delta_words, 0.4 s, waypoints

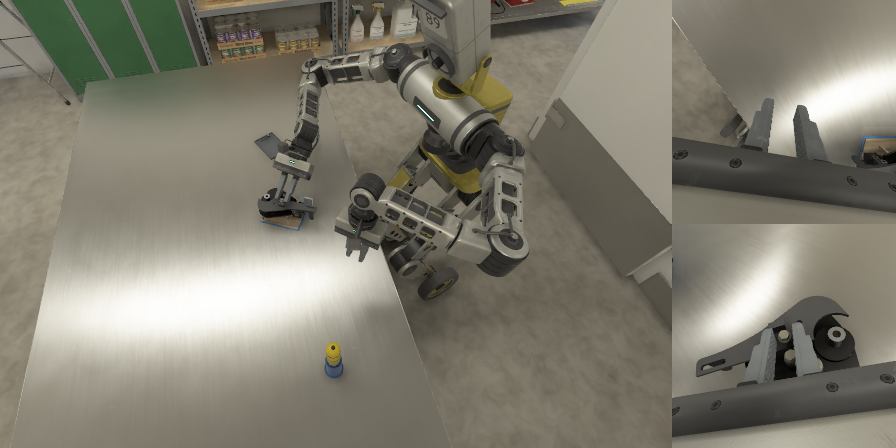R -165 894 691, -35 54 -77, -92 -2 40, 20. L 46 810 447, -8 98 -16, -88 0 47, 23. Base. Camera 1743, 0 83 55, 100 0 0

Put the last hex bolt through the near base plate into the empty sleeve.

R right 1 up 6 away 2 L right 0 tipaway 0
